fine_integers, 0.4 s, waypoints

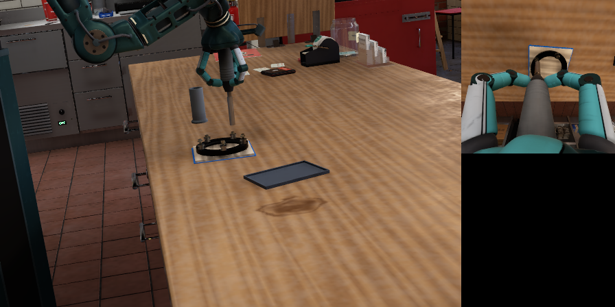R 392 303 909, 1 1 -100, -1 -100 -1, 25, tips 0 -23 136, 17 10 136, -17 10 135. Base. Camera 995 -1219 1194, -36 89 -27, 93 35 -11
39199,30303,90858,-31308,82,-192,2497,0,-2272,13552,1722,994,13587,-1710,987,13549,0,0,0

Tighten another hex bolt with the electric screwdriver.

43553,26465,91077,-30663,7299,354,1006,0,-928,12540,-478,144,11887,389,588,12156,-3,-3,0
